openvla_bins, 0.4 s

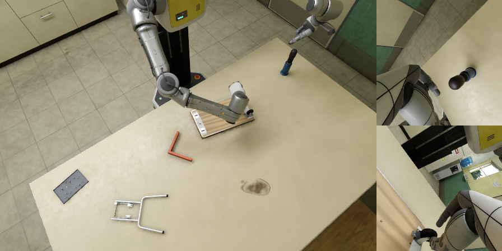R 279 -168 1274, 47 13 87, -32 -90 31, 11, tips 15 31 134, 16 70 135, 7 47 80, -11 44 72. L 552 -439 1225, -65 46 61, -49 36 -79, 35, tips 13 -15 134, 16 -86 136, 7 -47 80, -11 -44 71. Base. Camera 1894, -5 -47 -88

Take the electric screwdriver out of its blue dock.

127 127 125 128 128 128 28 128 128 128 128 128 128 128 128 128 128 128 128 128 128 128 128 128 128 88 128 128 128 128 128 128 128 128 128 128 128 128 128 128 128
